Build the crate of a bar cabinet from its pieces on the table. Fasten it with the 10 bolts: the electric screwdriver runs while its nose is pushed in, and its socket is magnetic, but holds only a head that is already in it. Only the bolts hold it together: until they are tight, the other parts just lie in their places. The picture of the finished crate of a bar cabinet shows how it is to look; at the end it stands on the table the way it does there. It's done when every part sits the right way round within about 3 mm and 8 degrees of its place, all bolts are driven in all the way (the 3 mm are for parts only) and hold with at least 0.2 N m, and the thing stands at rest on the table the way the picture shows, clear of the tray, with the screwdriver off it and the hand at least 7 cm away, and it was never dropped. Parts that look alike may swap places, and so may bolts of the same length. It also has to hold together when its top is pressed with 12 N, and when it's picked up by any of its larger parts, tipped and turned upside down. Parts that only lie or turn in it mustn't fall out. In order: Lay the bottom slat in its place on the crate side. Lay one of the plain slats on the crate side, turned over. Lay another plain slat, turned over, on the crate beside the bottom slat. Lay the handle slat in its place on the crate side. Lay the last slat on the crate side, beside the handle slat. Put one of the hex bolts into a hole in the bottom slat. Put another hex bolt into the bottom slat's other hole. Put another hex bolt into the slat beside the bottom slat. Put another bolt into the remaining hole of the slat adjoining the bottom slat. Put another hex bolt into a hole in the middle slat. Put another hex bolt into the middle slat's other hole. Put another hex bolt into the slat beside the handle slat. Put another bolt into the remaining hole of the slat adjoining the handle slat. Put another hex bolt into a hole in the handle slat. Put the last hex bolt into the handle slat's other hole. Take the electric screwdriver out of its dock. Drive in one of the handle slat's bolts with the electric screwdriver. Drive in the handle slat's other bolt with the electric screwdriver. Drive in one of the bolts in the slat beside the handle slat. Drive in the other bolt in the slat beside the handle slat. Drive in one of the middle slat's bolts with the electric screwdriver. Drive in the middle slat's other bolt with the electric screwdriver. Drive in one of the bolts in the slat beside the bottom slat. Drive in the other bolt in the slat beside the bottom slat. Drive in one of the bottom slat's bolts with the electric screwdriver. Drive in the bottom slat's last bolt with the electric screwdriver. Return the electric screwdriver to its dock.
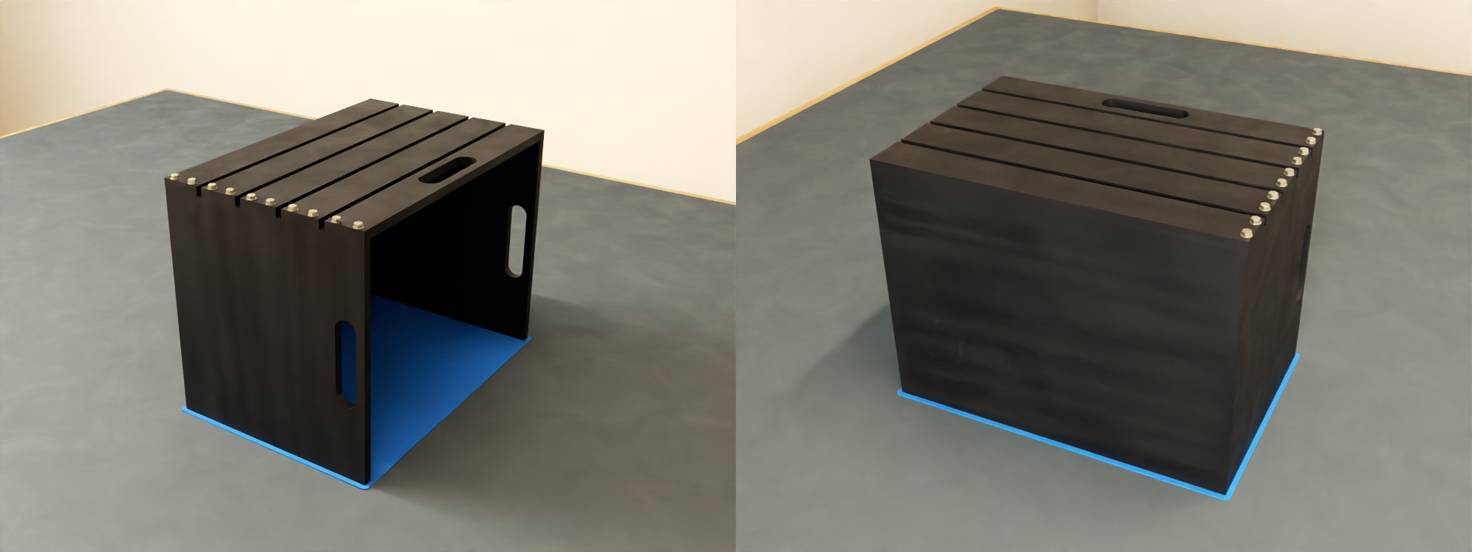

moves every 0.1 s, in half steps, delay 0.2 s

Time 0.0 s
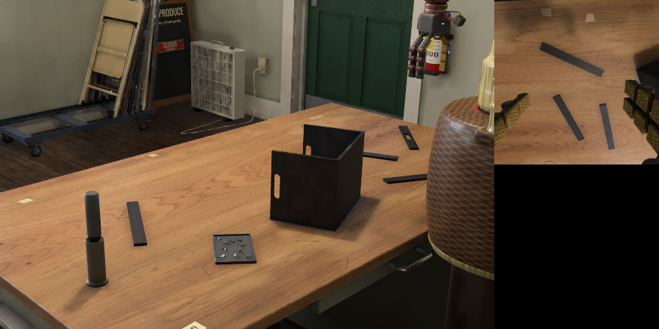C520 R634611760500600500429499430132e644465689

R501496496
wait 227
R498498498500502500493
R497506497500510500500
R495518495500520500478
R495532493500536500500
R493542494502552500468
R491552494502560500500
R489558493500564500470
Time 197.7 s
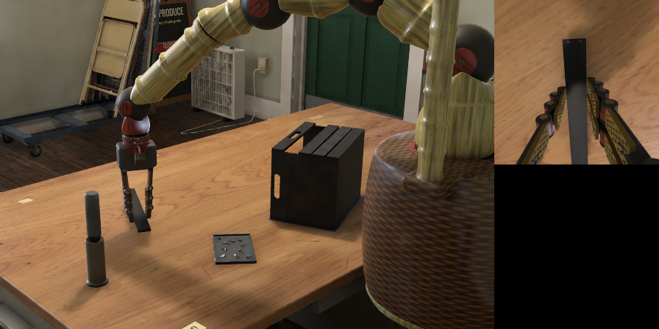C520 R436675659499600501406500467030e515541629

R553408527500450498500
R556406525501450496500
R556402525501450496500
R555402521501450496500
R557404521500452498500
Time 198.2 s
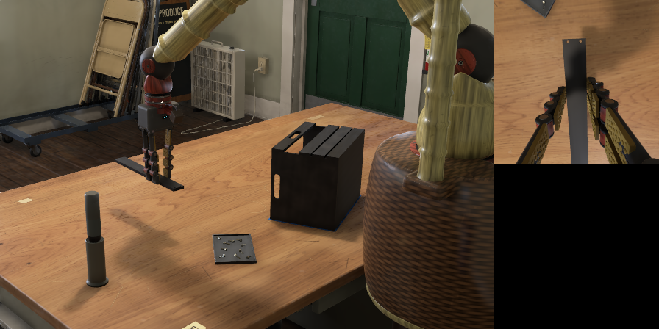C520 R449652666499600501429500430030e528519630

R560412526500450498500
R566424536501448496500
R578448545501448496500
R589470551500448498500
R595486553500450498500
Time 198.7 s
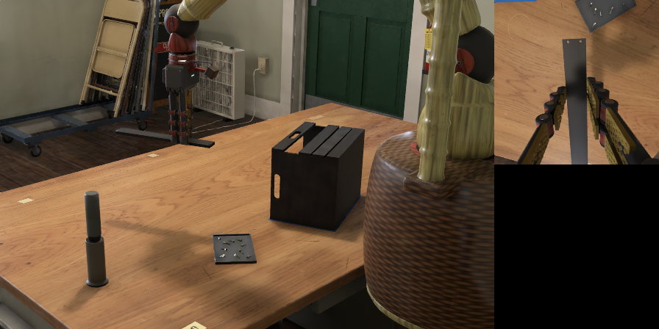C520 R466627673500600502472501404030e545498630

R597490551501450496500
R597494549501450496500
R600496548500452498500
R602498546500452498500
R600498548502450498500
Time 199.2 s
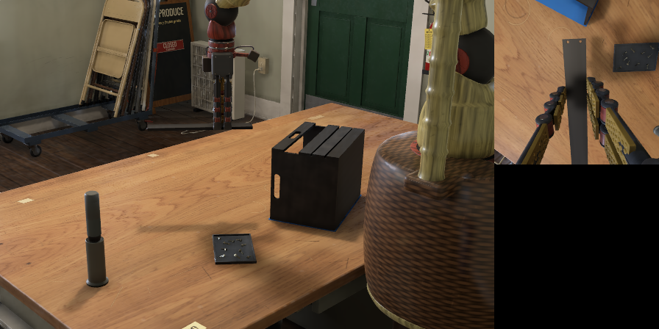C520 R488625686500600501514501401030e556492634

R598500545503450497500
R596506545501452496500
R596508547501452496500
R597506553500452498500
R599504553502452498500
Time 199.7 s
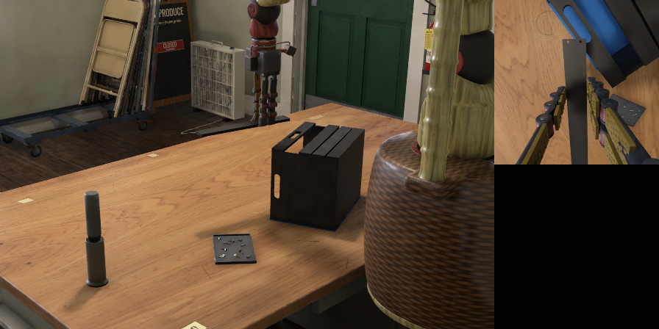C520 R514626698501600502556501417030e568488638

R601504550502452498500
R598504547503454497500
R585504542501458496500e530512523
R553516527501472496500
R521526509500488498500
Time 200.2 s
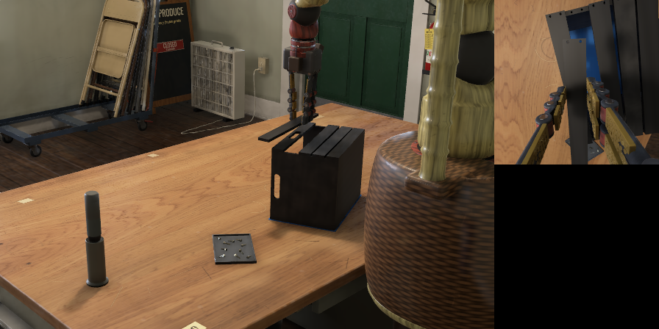C520 R540628711500600503586501450030e580486643

R500520498
hold
hold
hold
R502496498
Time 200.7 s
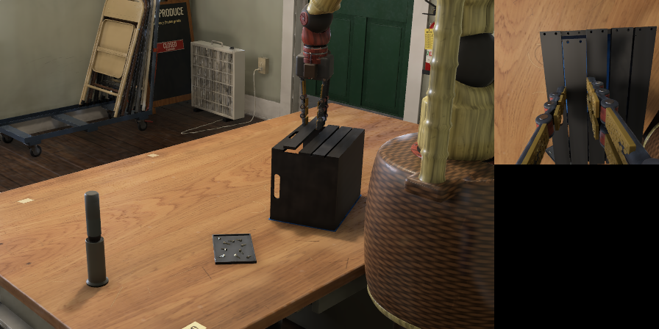C520 R547633715502600503592500461030e581489647

hold
hold
hold
hold
hold
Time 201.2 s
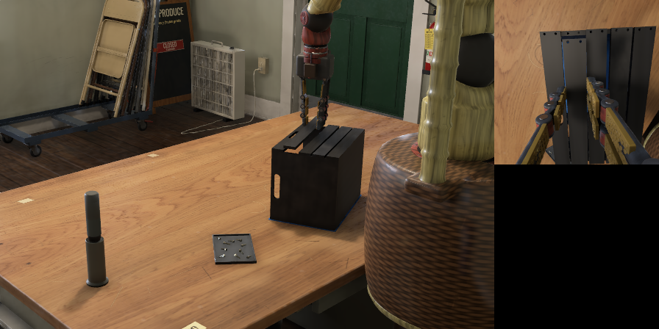C520 R547633715501600503592500461030e581489647

hold
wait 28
R505500505502500502500
R508506512503498503500
R509512514503498503500
R508512512
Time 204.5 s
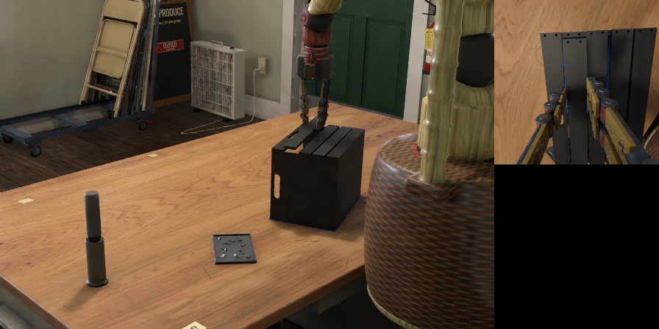C520 R547633716501600503592501461030e582490647

R503510505502500502500
R500506500
hold
hold
hold
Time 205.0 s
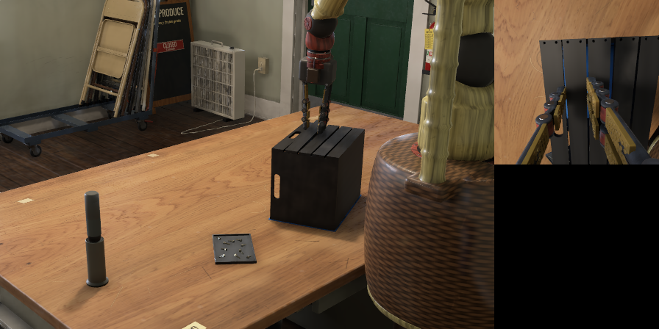C520 R548637718499600504592503462030e582492649

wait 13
R500496498
R500494498
R500496498
hold
R502498498
hold
hold
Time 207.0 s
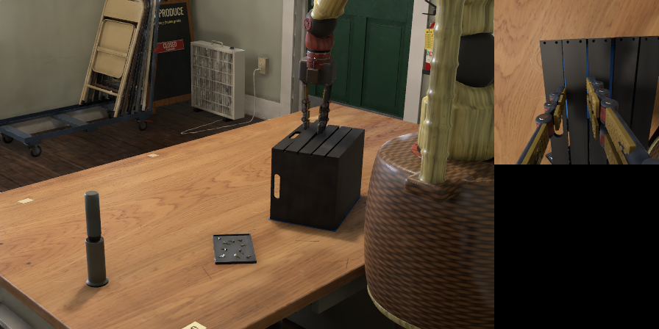C520 R548636718499600504592503462030e582492649

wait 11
R500496498
R500494498
R500496498
R500500498
hold
hold
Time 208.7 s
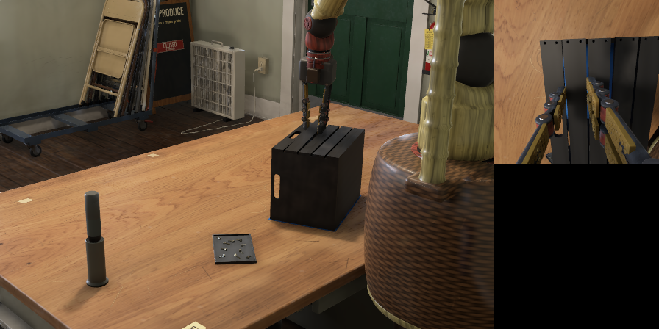C520 R548636718499600504593503462030e582492649

R500498498
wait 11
R500496498
R500494500
hold
R500498498
hold
hold
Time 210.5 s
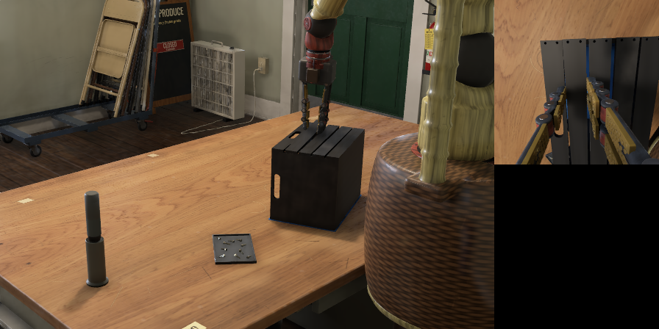C520 R548636718499600505593503462030e582492649

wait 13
R500498498502500500515
R500498498502500500506
hold
hold
hold
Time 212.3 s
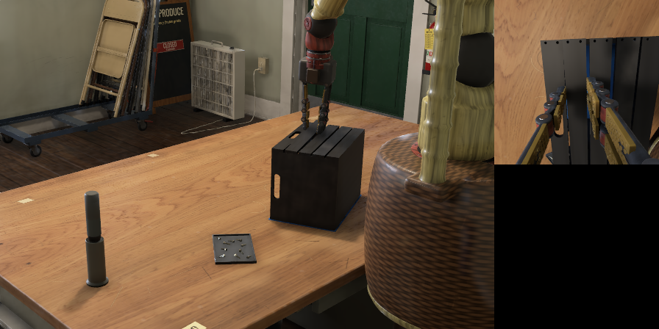C520 R548637718499600504593503462030e582492649

hold
R502492498500500500506
R504476499
R504460499
R502454498
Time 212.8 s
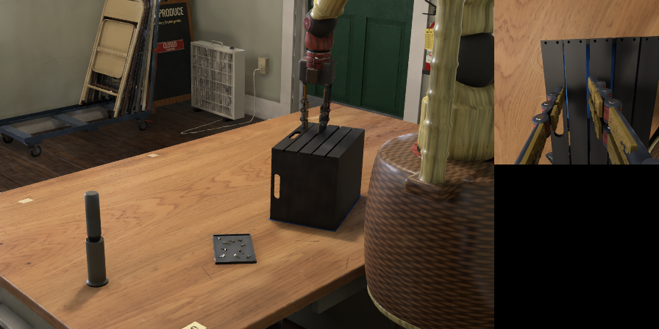C520 R548636718499600504593503462036e582492649

R500462498
R500480498
hold
hold
R500496498
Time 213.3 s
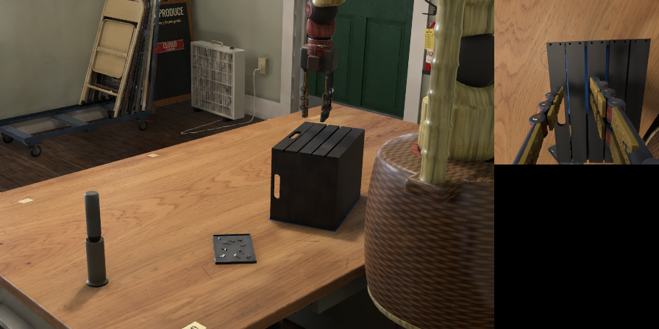C520 R548628718499600505593503462042e584487646

hold
hold
hold
hold
hold
hold
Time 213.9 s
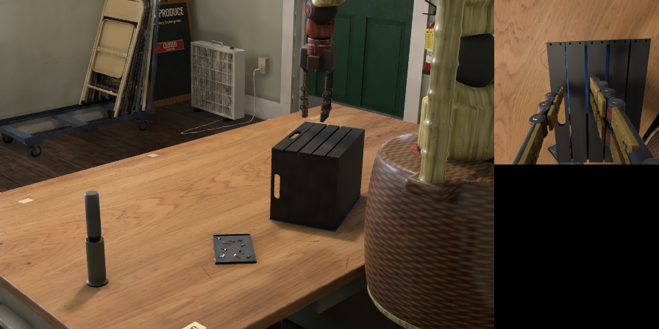C520 R548628718499600505593503462042e584487646

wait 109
R500494498
R500480498500502500500
R498464491500504500494
R479468464500516500500
R460486433500532500489
R444498415500542500500
R439500408500546502483
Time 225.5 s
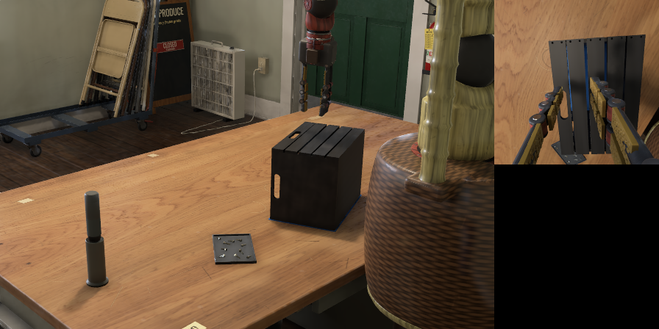C520 R546623716499600505590503457042e584484642

R439504408500548502500
R441510408500548502489
R443510411497546503500
R442508413497546503492
R439508410497546503500
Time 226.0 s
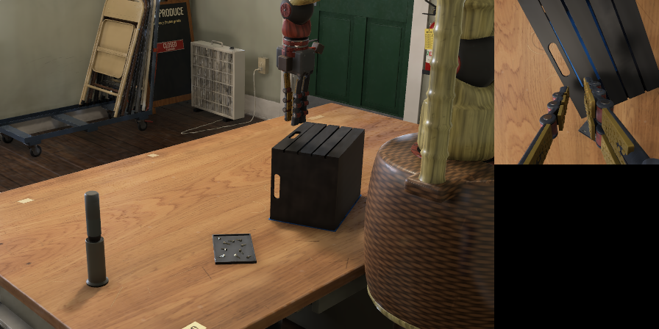C520 R530625692501600506565504424020e578482631

R438512406497546503500
R440514404497546503500
R446514403495546503500
R447516408495548503500
R446522416497550503500
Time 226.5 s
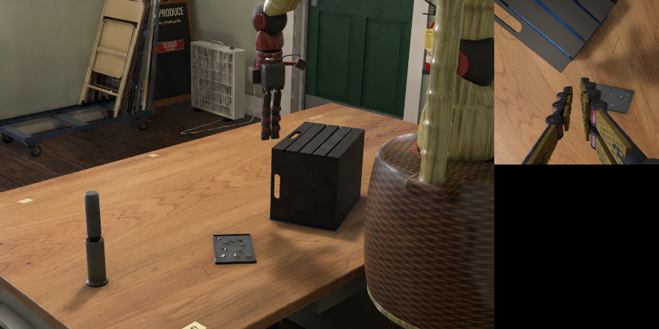C520 R513628668501600505528505404012e571482622

R453542426497550503500
R461564436495548503500
R469584448495548503500
R473592457495548503500e441566505
R476596460497546505500
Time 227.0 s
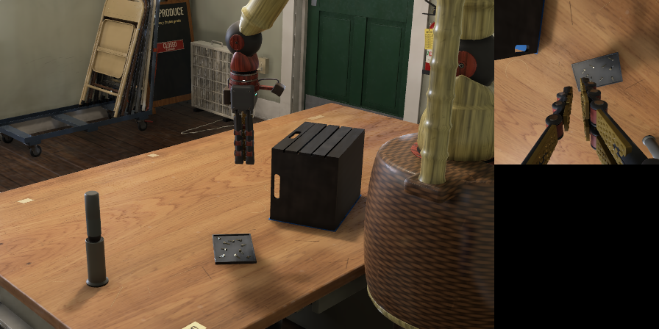C520 R500638647502600503484504401012e560488616

R480596461497546505500
R478590460497544503500
R478588462497542503500
R485572474497528503500
R494548490499514504500
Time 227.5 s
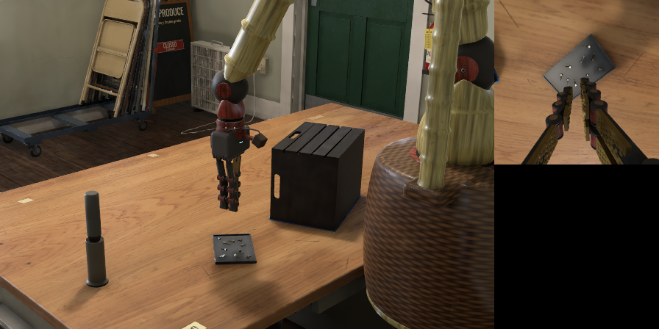C520 R492666635501600500441501419012e541508616

R500522500
hold
R502498500
hold
hold
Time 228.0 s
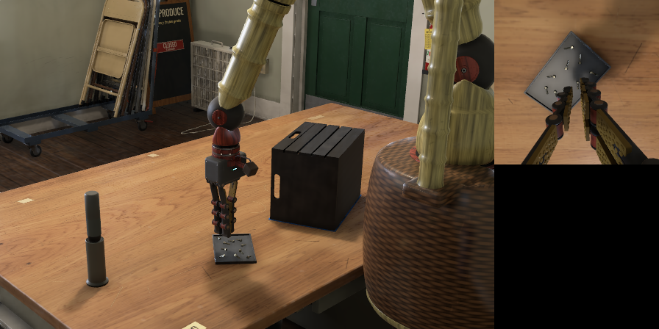C520 R490675632500600500433500425012e538513617

hold
hold
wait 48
R502500498
R504504499
R504508499
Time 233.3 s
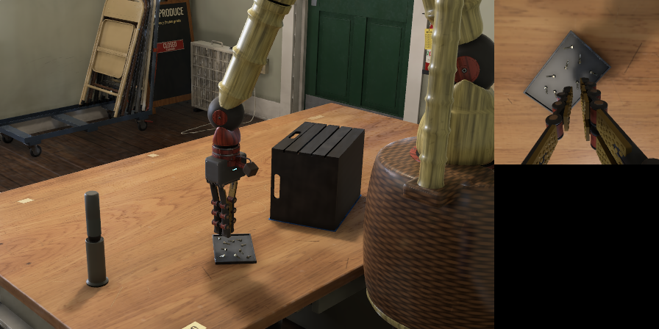C520 R490675632500600500433500425012e538513617

R504508499500498500500
R504508499
R506510499
R506510499
R505508497
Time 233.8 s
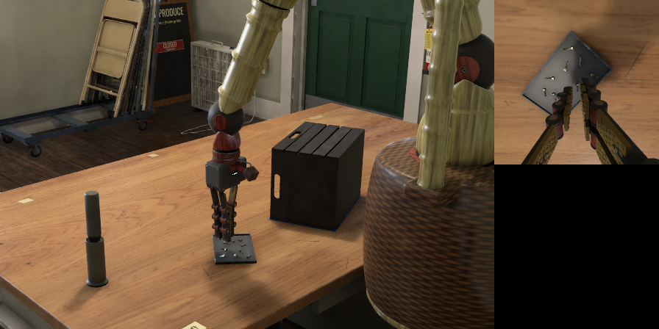C520 R490678632500600500434500425012e537515617

R504506499500498500500
R504508499
R504508499
R503508497
R503508497
